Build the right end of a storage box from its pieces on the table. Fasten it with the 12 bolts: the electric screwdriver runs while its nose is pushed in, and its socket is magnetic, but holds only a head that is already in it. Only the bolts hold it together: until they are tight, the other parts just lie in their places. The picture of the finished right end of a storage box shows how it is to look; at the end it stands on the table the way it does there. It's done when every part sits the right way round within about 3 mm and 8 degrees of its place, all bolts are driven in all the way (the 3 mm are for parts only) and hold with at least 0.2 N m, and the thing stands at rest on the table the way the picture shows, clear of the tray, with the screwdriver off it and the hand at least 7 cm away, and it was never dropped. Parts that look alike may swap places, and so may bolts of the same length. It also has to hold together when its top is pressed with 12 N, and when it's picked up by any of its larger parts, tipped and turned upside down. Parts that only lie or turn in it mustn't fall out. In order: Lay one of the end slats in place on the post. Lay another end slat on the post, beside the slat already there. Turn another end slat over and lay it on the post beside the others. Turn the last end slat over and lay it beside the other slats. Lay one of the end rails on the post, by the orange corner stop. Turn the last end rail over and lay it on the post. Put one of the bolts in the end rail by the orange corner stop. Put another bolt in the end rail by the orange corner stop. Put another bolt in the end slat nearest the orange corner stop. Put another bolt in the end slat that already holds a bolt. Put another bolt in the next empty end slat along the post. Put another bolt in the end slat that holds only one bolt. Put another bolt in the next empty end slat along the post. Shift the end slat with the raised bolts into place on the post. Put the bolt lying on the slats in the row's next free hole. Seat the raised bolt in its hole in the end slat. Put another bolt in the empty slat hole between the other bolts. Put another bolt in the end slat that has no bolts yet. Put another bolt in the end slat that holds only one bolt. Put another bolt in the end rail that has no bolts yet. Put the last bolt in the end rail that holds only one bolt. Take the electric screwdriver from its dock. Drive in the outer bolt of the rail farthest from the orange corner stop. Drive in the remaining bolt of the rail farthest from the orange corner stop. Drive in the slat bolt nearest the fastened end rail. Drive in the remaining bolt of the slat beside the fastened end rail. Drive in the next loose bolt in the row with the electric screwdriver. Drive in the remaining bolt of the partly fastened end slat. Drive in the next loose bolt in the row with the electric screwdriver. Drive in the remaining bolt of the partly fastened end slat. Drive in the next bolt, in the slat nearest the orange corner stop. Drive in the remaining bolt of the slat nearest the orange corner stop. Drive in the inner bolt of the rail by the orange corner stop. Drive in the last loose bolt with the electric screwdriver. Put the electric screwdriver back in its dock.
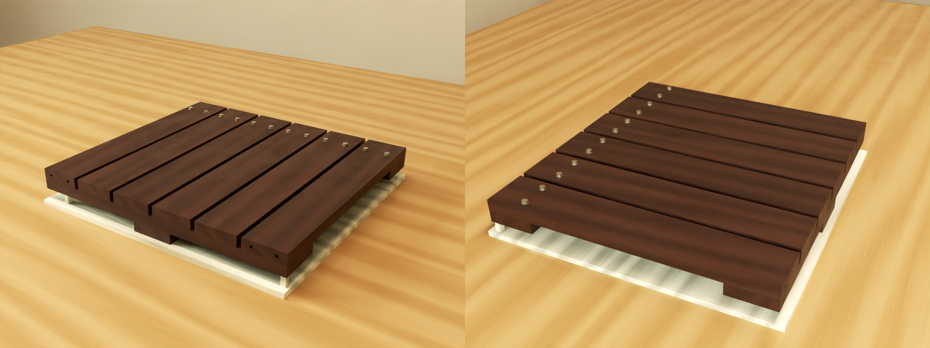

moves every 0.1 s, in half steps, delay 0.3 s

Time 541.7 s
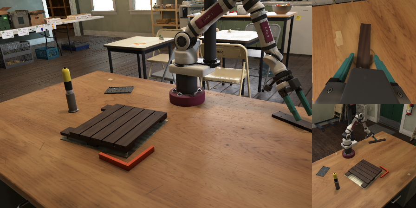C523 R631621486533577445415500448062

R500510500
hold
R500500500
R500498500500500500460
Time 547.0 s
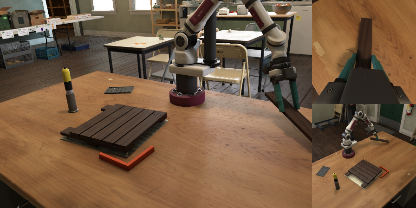C523 R609604475507591458401500483047

R438466484522532501500
R436466487522534501500
R433466488522534498500
R432468490521534496500
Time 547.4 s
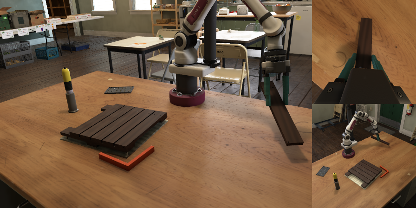C523 R596597471499596473400501505047

R431472491521532496500
R432474494521532496500
R436474496521534496500
R436474499520534493500
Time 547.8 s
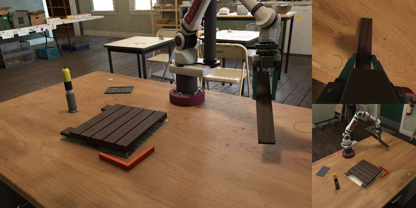C523 R583590469498599489404501528047

R436476499520532493500
R436478499519532490500
R440480501519534490500
R442480505518534487500
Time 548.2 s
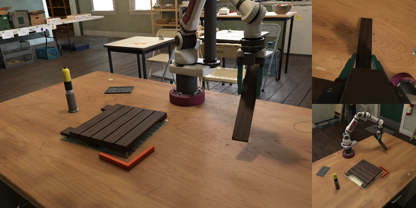C523 R570585469503600503413501549047

R443482507517532486500
R444484510517532486500
R446486511515532485500
R446488511515532485500
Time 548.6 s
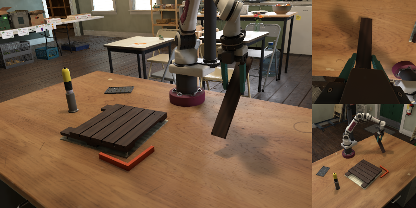C523 R558580469514598515427501568047

R448492510514532483500
R450496511512532482500
R450498511510532483500
R451498514510532483500
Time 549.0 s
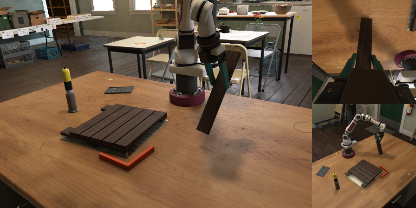C523 R547578471530593520444500583047

R452498517511532481500
R454500520509532480500
R454500518506532481500
R454502518505530480500
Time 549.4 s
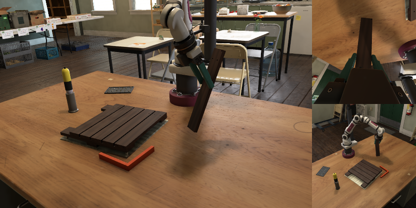C523 R537577473547587517465500594047

R454506518505530480500
R455512519503532479500
R459518520500532479500
R461522520499530481500
